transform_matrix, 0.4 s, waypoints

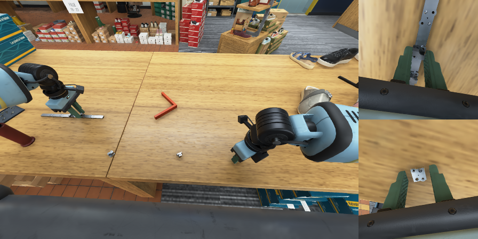R 385 -216 781, -1 0 -100, 46 -89 0, 34. L 562 499 787, 1 0 -100, -100 0 -1, 19. Base. Camera 209 4 1236, 60 3 -80, 5 -100 0
right matrix: 0.887 0.462 -0.005 0.385 0.462 -0.887 0.000 -0.216 -0.004 -0.003 -1.000 0.781; gripper: 0.034
left matrix: 0.003 -1.000 0.009 0.562 -1.000 -0.003 -0.002 0.499 0.002 -0.009 -1.000 0.787; gripper: 0.019
base: 0.000 0.000 0.000

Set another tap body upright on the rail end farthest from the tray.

right matrix: 0.887 0.462 0.004 0.385 0.462 -0.887 0.001 -0.216 0.004 0.001 -1.000 0.780; gripper: 0.002
left matrix: 0.003 -1.000 0.009 0.562 -1.000 -0.003 -0.003 0.499 0.003 -0.009 -1.000 0.787; gripper: 0.000
